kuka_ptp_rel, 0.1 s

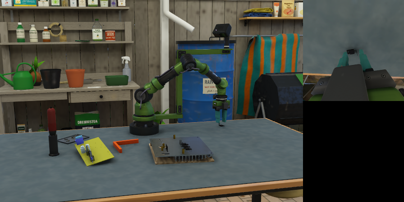R joints -59 50 49 91 -62 69 87, -13 472 38, 0 0 -100, 26 -97 0, 36. Camera 1863 -316 510, -97 19 -17, 19 98 -1

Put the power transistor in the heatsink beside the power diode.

PTP_REL {A1 -0.05, A2 0.11, A3 -0.08, A4 0.01, A5 -0.03, A6 -0.12, A7 0.07}
GRIP(33.2)
